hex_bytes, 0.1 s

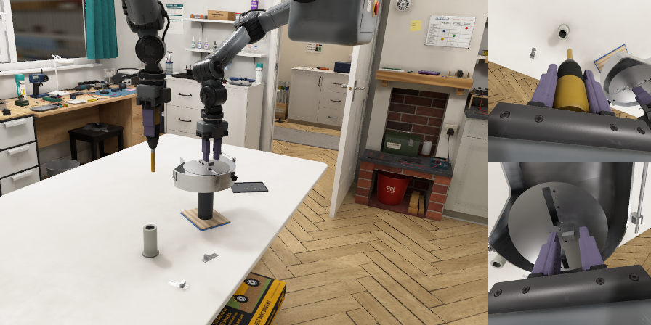R -84 431 1268, 0 100 0, 83 0 56, 29. L -227 285 1036, 0 100 0, 15 0 99, 36. Base. Camera 652, 2 33 94, 100 -6 0

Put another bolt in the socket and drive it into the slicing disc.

8558807B780180190CE658438D87DB800800800B55800800800
